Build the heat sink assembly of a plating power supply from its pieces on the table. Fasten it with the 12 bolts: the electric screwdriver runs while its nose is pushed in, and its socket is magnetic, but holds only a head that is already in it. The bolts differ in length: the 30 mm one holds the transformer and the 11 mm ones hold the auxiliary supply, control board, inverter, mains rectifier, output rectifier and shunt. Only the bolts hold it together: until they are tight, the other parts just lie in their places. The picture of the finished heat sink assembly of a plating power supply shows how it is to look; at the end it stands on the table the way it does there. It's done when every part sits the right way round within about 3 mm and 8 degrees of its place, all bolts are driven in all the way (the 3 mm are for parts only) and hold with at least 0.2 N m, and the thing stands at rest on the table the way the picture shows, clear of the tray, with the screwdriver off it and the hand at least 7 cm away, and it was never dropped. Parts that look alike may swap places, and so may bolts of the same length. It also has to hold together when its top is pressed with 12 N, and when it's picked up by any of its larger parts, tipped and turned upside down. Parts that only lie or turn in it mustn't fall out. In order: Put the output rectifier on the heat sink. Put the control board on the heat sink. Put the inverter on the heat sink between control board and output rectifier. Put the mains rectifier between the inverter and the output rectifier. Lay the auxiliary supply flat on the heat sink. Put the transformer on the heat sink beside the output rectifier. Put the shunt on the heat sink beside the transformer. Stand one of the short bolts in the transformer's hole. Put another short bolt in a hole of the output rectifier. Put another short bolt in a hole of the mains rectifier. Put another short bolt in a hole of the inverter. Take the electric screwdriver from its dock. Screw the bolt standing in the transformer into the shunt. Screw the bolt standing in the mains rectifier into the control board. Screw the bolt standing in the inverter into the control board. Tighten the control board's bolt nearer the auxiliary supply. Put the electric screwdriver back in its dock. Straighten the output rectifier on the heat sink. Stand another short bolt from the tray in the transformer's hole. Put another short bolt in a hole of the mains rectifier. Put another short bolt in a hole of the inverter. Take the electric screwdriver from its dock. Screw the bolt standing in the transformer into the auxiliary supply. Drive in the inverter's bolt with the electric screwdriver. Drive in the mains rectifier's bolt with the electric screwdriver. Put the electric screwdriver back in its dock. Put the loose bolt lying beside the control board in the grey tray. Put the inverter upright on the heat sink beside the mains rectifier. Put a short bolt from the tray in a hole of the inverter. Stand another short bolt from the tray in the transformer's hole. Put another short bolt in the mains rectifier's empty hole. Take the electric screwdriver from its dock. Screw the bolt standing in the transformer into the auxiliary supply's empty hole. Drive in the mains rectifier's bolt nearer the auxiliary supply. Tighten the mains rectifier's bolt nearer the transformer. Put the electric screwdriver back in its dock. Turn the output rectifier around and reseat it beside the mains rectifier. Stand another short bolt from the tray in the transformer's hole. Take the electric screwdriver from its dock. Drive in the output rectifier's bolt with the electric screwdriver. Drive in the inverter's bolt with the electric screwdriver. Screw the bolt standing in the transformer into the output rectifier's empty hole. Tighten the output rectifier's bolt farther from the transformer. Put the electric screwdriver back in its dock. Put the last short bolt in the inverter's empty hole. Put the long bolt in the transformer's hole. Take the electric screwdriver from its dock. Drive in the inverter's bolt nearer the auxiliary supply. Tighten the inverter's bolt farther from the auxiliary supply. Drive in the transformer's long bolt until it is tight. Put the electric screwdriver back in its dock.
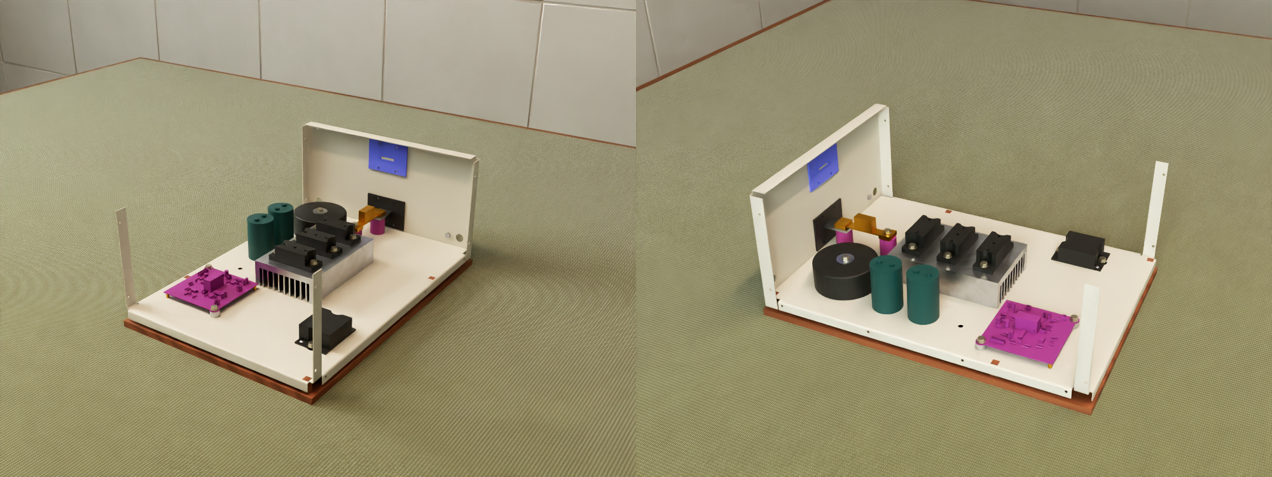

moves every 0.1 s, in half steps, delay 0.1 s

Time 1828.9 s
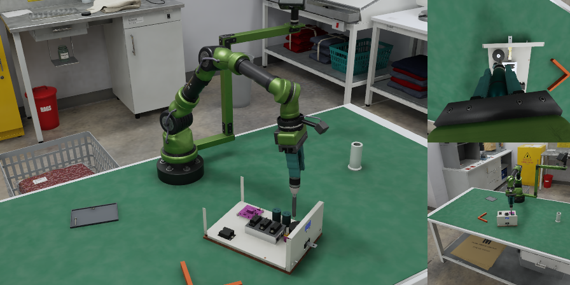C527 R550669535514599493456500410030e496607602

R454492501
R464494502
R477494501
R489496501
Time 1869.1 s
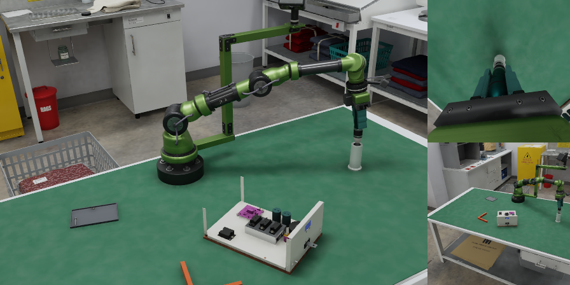C527 R620682631517599502511500401030e533640631

hold
hold
R498498499
R498500499
R498504499
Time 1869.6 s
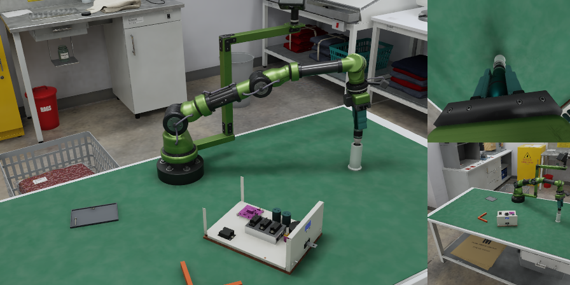C527 R620682632517599502511500401030e533640631

R498508501
R499506502
R500506500
R500508500
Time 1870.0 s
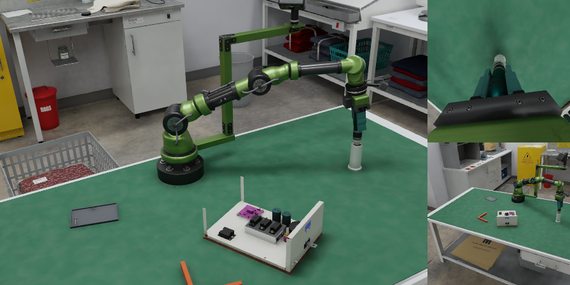C527 R620684632517599502511500401030e533638630

R500506500
R500504500
hold
R500502500
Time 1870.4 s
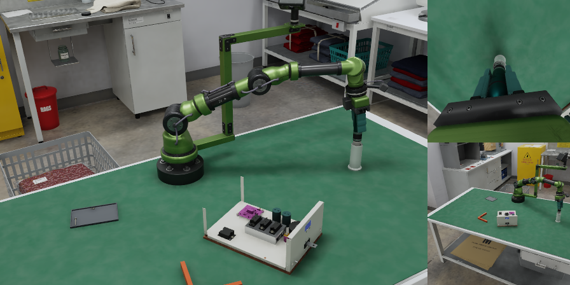C527 R620686632517599502511500401030e532638630

hold
hold
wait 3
R498498499
R502500501499500502500
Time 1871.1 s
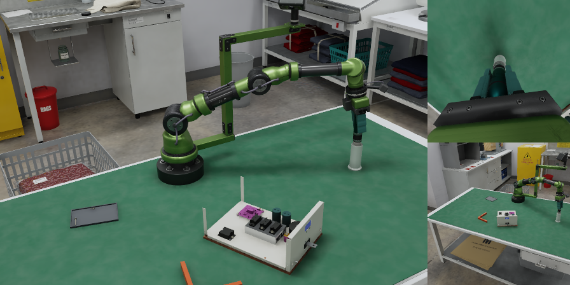C527 R620686632517599501511500401030e532638630

R502504501
R500506500
hold
R498502499500500500500
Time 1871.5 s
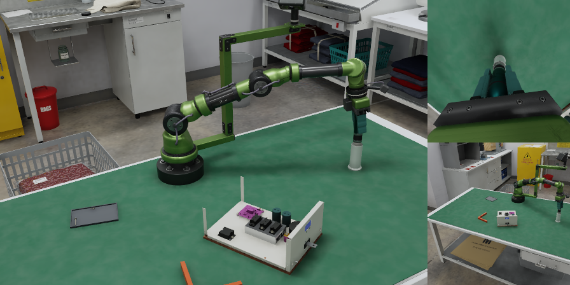C527 R620686632516599501511499401030e533639631

hold
hold
hold
hold
R498504501500500500522
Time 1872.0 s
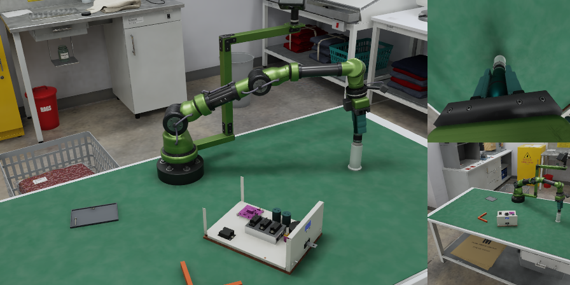C527 R620686632517599501511499401030e533638630

hold
hold
hold
hold
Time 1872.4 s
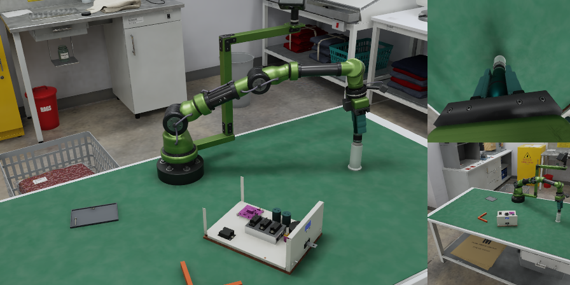C527 R620687632517599501511499401037e532637630

hold
hold
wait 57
R500494500
R498484499501500498500
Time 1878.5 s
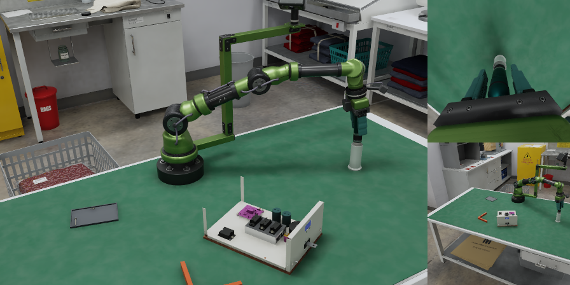C527 R620687632517599501511499401052e532637630

R494466498500500494500
R488444498501500490500
R482428499503500484500e451422483
R476420495502500480500
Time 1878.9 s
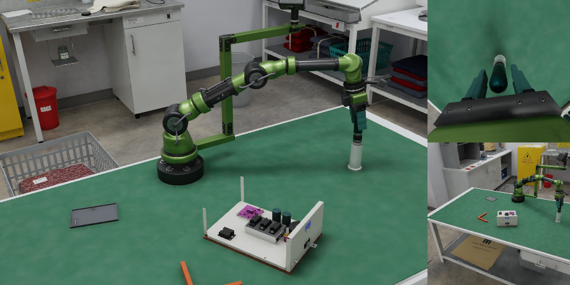C527 R619680632521598502511499401052e529630630

R465426492501500482500
R449444489502500486507
R432470484501500490500
R418494480500498494500
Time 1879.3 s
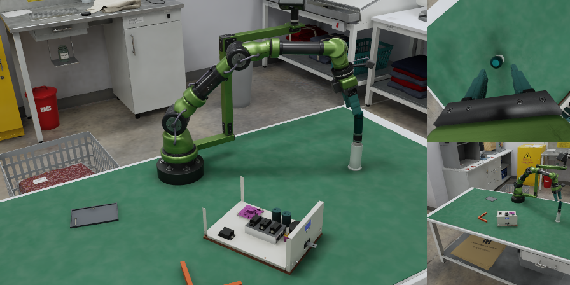C527 R611665630534594503511499401052e514612626

R409510475
R402520473501498502506
R398524471501498502500
R398522471
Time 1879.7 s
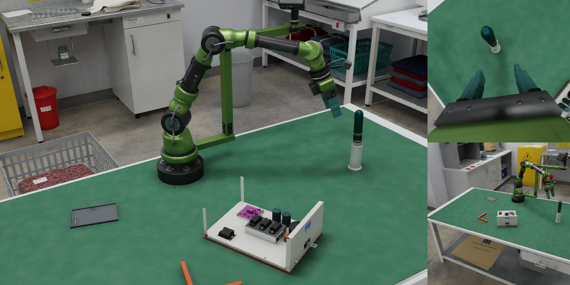C527 R592666625537593504512499401065e494600625

R398520471499498502500
R398522471499498502506
R402524466
R408522460
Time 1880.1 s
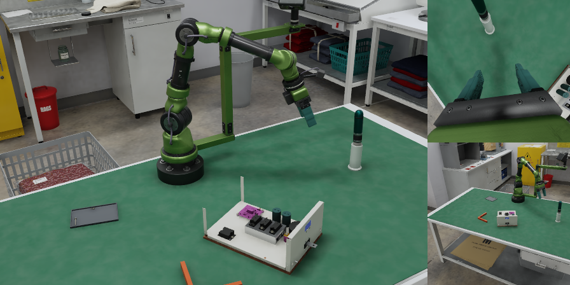C527 R571670619537593504513499401071e476594628

R416520447501498504500
R424516433
R427512424
R430510420500500500504
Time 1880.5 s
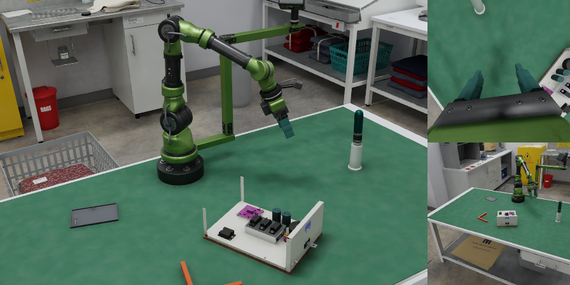C527 R552674608536593505514499401071e464592632

R432508421
R432508421499498502500
R432508421
R434510420
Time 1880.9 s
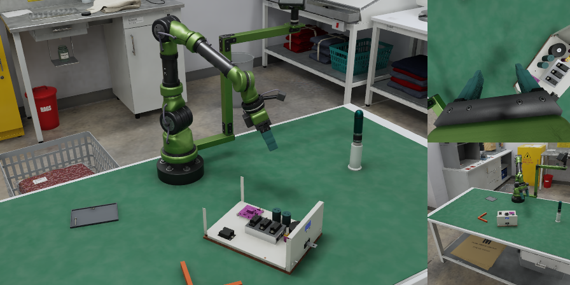C527 R537676591536593505515499401071e460592633

R434510420
R434510422499500502506
R431512425
R425518429
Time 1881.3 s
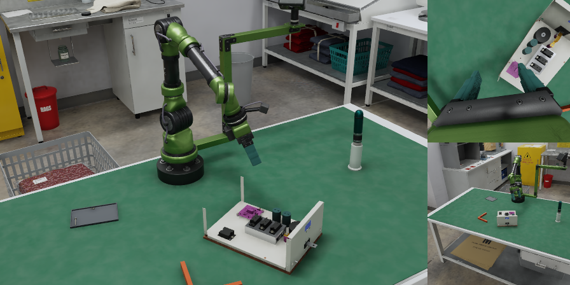C527 R523678574535593505515500401081e462592629

R419522436500498500500
R415524443500498500507
R411526450
R408524458498498501500
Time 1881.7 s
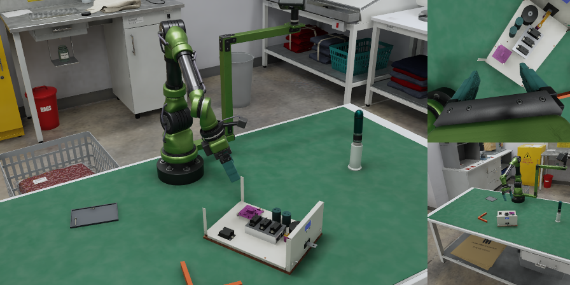C527 R506682560535593506516500401088e466593623

R407522464
R404522471499498502506
R403524477
R401526481499498502500
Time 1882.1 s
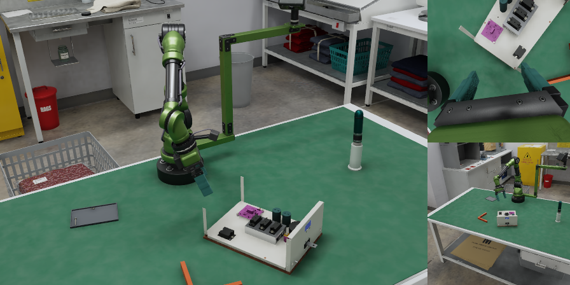C527 R485687552535594505517499401094e467594616

R400526487
R397522494499498502500
R399522501
R399524503
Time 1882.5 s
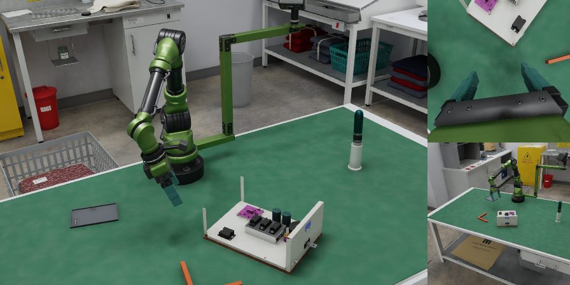C527 R464693549534594506518499402094e465596607

R401526510502498501500
R402526519
R406526528499498502500
R406526534
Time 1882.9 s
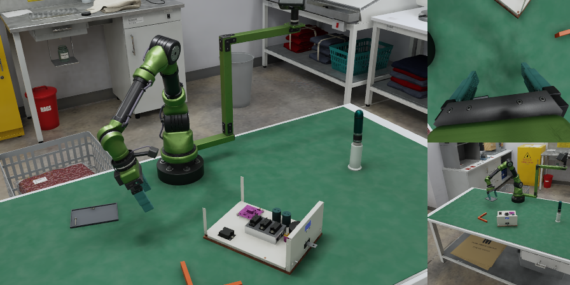C527 R442698551534594507520500402094e460600599

R406524536499498502500
R408524535
R406524534
R404522534499498502500
